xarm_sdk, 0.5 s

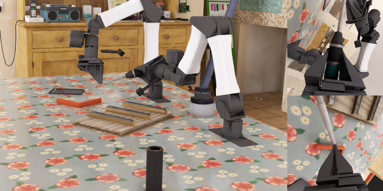R 334 -249 100, 17 40 -90, 51 74 43, 1. L 196 -179 143, 21 -98 1, 39 9 92, 35. Camera 938 1542 473, -40 -89 -22, -92 40 2
right.set_servo_cartesian([333.9, -248.6, 100.0, 154.3, -4.7, 147.5])
right.set_gripper_position(16)
left.set_servo_cartesian([195.9, -178.8, 142.5, 89.3, 23.8, 11.6])
left.set_gripper_position(392)

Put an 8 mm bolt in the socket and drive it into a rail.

right.set_servo_cartesian([329.9, -251.4, 96.1, 145.6, -6.6, 144.0])
right.set_gripper_position(0)
left.set_servo_cartesian([194.4, -179.3, 141.0, 89.5, 24.3, 11.2])
left.set_gripper_position(278)
